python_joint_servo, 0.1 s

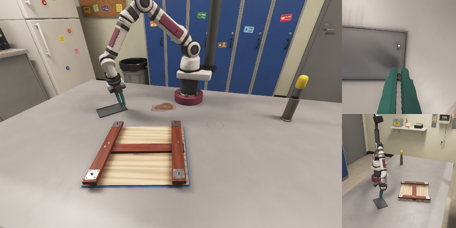R joints 50 44 101 -29 50 -100, 210 -324 34, -23 -3 -97, -74 65 15, 6. Camera 867 158 434, -81 -26 -52, -29 96 -2
arm.servo_j([0.876, 0.771, 1.769, -0.514, 0.870, -1.742])
arm.gripper.move(0.006)

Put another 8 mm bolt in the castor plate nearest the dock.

arm.servo_j([0.760, 0.698, 1.863, -0.617, 0.858, -1.569])
arm.gripper.move(0.000)
